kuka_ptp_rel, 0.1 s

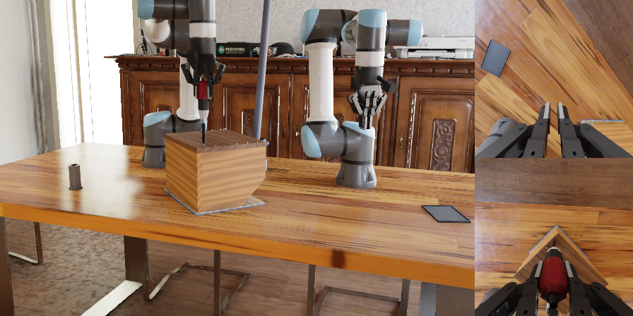R joints 30 24 56 81 90 27, 570 23 375, 0 0 -100, 5 -100 0, 30. L joints -26 -12 107 96 90 22, 482 480 301, 0 0 -100, 75 -67 0, 10. Camera 1868 602 491, -92 -33 -22, -34 94 0

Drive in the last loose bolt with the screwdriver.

R: PTP_REL {A1 -0.04, A2 -0.14, A3 0.42, A4 0.28, A5 0.00, A6 -0.04}
R: GRIP(1.2)
